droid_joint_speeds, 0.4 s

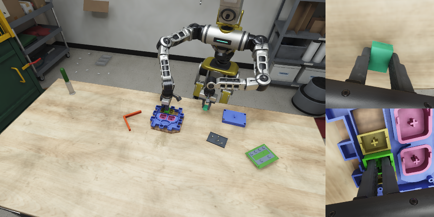R joints 92 24 -124 64 -72 61 -65, 549 -195 48, 0 0 -100, 98 18 0, 9. L joints 70 20 -89 93 -109 86 72, 416 39 55, -1 0 -100, -3 -100 0, 30. Torso joints 397. Base. Camera 1387 198 983, -63 -32 -71, -45 89 0

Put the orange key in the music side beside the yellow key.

[-0.05, -0.02, 0.00, -0.04, -0.01, -0.03, -0.01, 1.00, 0.00, 0.00, 0.00, 0.00, 0.00, 0.00, 0.00, 0.82, 0.000, 0.000, 0.000, 0.000]
